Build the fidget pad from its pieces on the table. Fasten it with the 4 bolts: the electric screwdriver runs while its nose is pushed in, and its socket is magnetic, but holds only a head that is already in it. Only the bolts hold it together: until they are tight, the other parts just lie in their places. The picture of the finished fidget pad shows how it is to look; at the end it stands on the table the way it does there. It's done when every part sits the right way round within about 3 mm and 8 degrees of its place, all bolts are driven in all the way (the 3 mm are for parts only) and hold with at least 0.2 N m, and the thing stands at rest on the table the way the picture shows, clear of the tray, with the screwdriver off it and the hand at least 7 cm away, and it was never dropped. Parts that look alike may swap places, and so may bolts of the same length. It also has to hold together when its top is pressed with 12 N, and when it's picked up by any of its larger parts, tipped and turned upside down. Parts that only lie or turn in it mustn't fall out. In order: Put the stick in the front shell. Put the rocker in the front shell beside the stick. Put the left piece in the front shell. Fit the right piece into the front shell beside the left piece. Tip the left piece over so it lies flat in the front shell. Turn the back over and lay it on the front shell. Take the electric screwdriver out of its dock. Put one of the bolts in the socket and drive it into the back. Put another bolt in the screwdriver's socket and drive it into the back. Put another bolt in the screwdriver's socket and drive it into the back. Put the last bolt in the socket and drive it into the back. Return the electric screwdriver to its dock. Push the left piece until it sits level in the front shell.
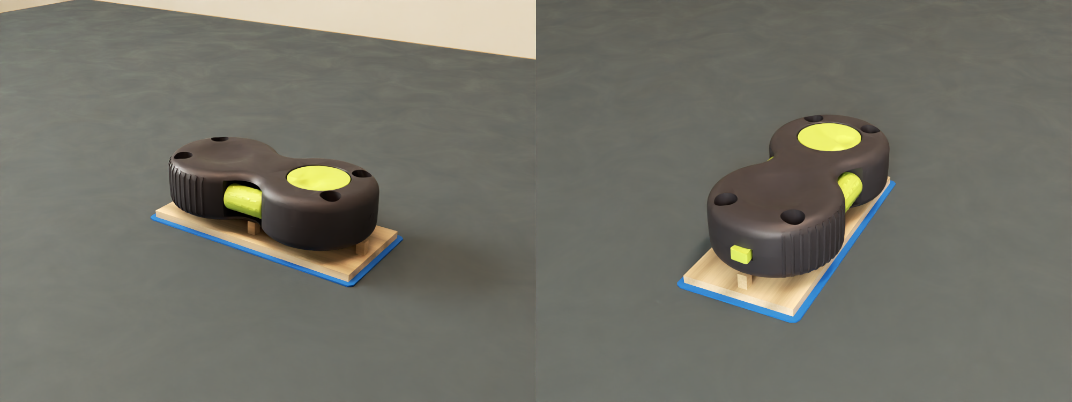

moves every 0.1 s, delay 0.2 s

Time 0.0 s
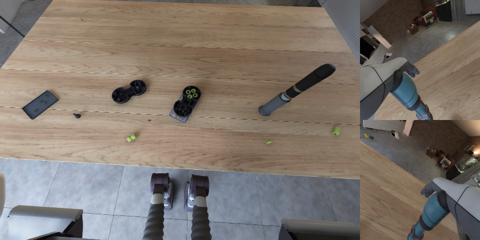C568 R571528353500600500504500600119t521487652i530630654m506630655e653542286 L456532361500600500496500400119t521514652i530370654m506370654e371551309

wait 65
R500501500 L500501500
hold
Re501497496 Le498497496
hold
Re502494494 Le497495494
Re502495493
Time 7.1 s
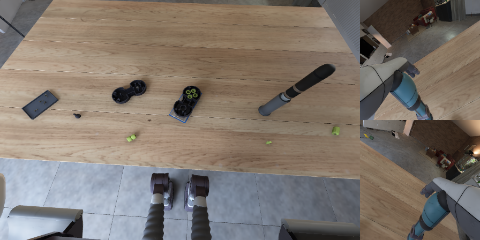C568 R571529353500600500504500600119t521487652i530630654m506630655e653542285 L456533362500600500496500400119t521514652i530370654m506370654e371551309

Re503492492
R500502500e503493492 Le497495493
Re503492491 Le496494492
Re503490491 Le496492491
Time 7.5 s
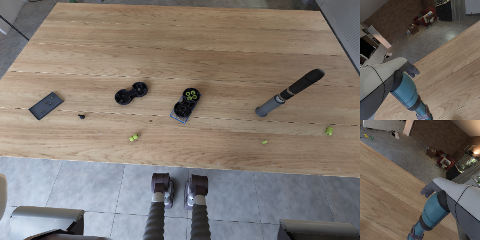C568 R571534354500600500504500600119t521487652i530630654m506630655e654545284 L456537363500600500496500400119t521514652i530370654m506370654e370554307

Re503490490 L500501500e495491490
Re503490490 Le495491489
Re503488489 Le495490489
Re504487488 Le495490489
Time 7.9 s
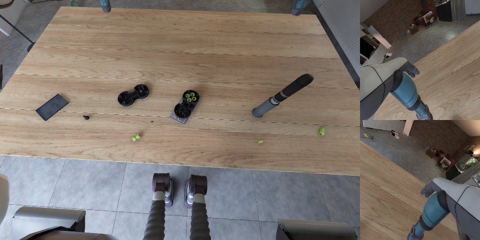C568 R571541356500600500504500600119t521487652i530630654m506630655e655547282 L457544365500600500496500400119t521514652i530370654m506370654e368557306

Re504486488 Le495489488
R500501500e503486488 Le495487488
Re503485488 L500501500e495486487
Re503485488 Le494486487
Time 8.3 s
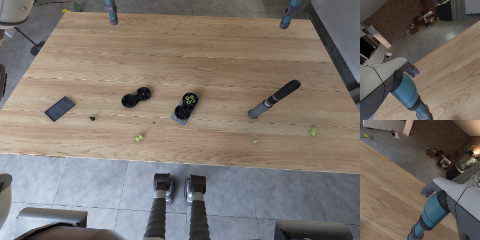C568 R571549358500600500504500600119t521487652i530630654m506630655e656551280 L456553367500600500496500400119t521514652i530370654m506370654e367562303

Re503484487 Le495485486
Re503483487 Le495485486
Re502481487 Le496484486
Re502481487 Le496483485
